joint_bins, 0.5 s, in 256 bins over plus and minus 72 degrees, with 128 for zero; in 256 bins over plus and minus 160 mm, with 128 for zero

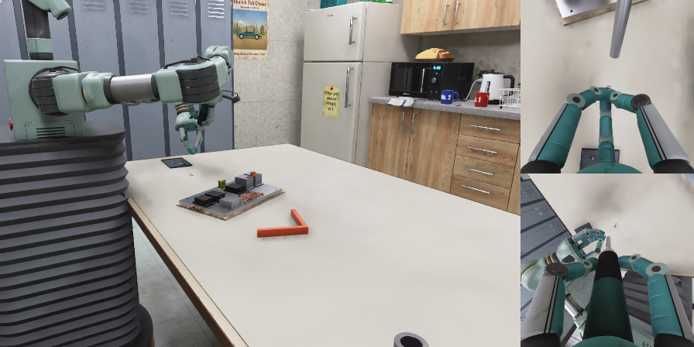R joints 96 42 -82 103 -86 81 3, 482 -71 243, -3 61 -79, -84 -44 -31, 26, tips 0 -22 145, 22 13 146, -12 10 145. L joints 79 38 -81 102 -104 78 -107, 491 58 99, -3 -52 -85, -82 -48 32, 0, tips 0 4 145, 5 0 145, -4 -5 146. Torso joints 280. Base. Camera -10 -1335 421, 48 83 -27, 87 -50 1

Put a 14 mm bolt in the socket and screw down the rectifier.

128 128 128 129 128 127 150 20 128 128 128 128 128 128 128 128 128 130 125 128 128 127 129 132 82 128 128 128 128 128 128 128 128 128 128 128 128 128
